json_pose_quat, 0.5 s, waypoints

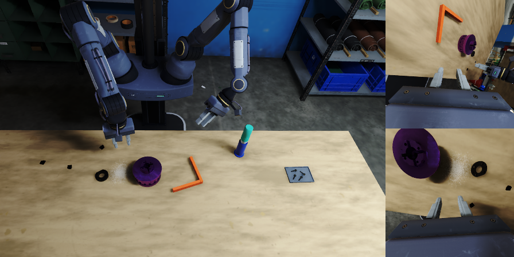R 511 -90 111, 1 0 -100, 27 -96 0, 40. L 436 240 159, 30 -64 -71, 30 -64 71, 32. Base. Camera 1146 89 987, -63 10 -77, 6 99 8
{"right": {"position": [0.511, -0.090, 0.111], "rotation": [0.001, -0.990, -0.138, -0.005], "gripper": 0.040}, "left": {"position": [0.436, 0.240, 0.159], "rotation": [0.373, 0.902, 0.200, 0.083], "gripper": 0.032}, "base": [0.000, 0.000, 0.000]}

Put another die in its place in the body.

{"right": {"position": [0.460, -0.187, 0.071], "rotation": [0.000, -0.912, -0.410, -0.001]}, "base": [0.000, 0.001, 0.000]}
